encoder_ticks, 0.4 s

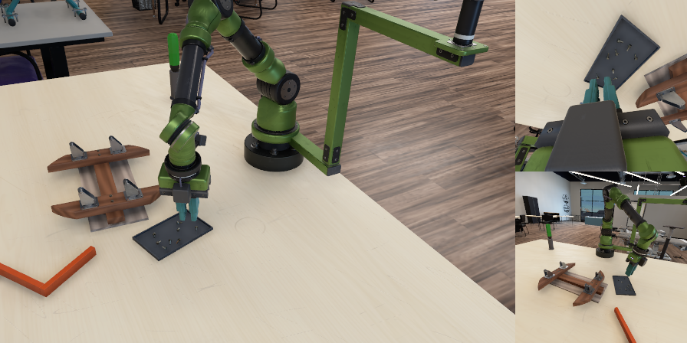R joints -9 38 37 98 -50 76 -23, 340 223 66, -10 -17 -98, 85 -53 1, 13. Camera 602 977 674, -42 -74 -54, -88 47 3
1950,2485,2466,3160,1478,2917,1790,13

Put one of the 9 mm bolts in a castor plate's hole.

1938,2498,2468,3178,1471,2898,1787,13
